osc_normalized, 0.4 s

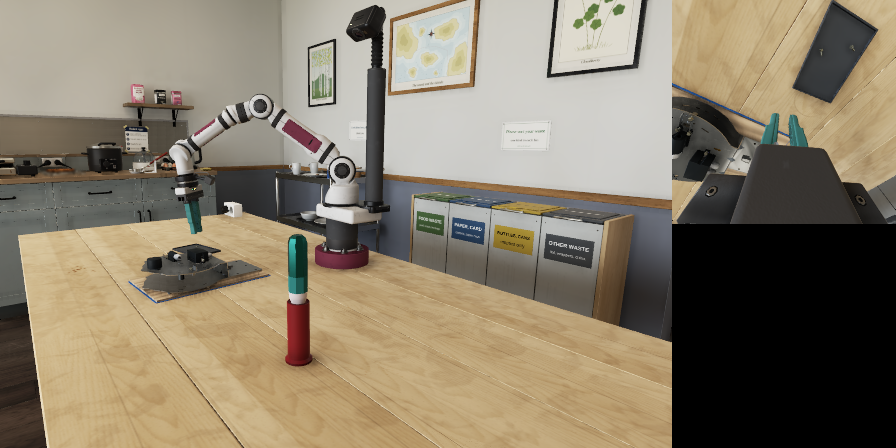R 359 -289 100, -11 5 -99, -86 -51 7, 14. Camera 809 1027 377, -60 -78 -19, -80 61 1

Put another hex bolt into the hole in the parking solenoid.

[-0.178, -0.518, -0.137, 0.058, -0.053, 0.758, 0.65]
